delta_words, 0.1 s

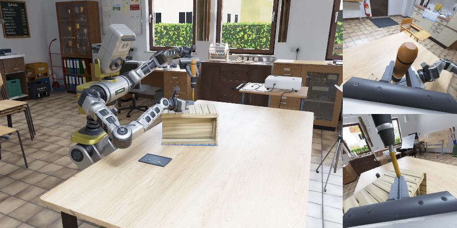R 109 410 1564, 77 12 63, 63 1 -78, 2. L 120 251 1563, 21 51 -84, -97 0 -24, 30. Base. Camera 662, 0 29 96, 100 0 0

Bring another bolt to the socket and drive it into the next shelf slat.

R up 2 tipaway 0 close 1 L up 1 tipaway 1 close 29 B500500500
